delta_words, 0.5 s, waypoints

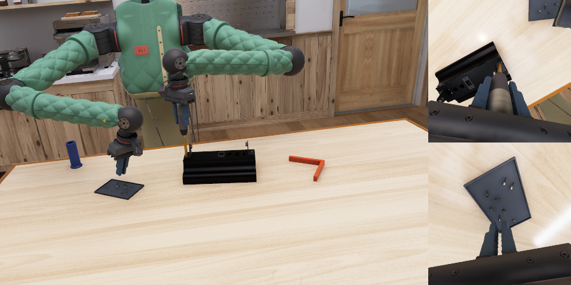R -376 573 1136, -33 94 7, -59 -15 -79, 8. L -144 421 1188, -1 100 0, -72 0 69, 31. Base. Camera 635, -3 39 92, 100 8 0

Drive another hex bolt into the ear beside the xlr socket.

R left 1 down 6 away 1 tipnear 14 cw 36 tipleft 4 open 1 L down 4 tipaway 0 close 10 B500500500
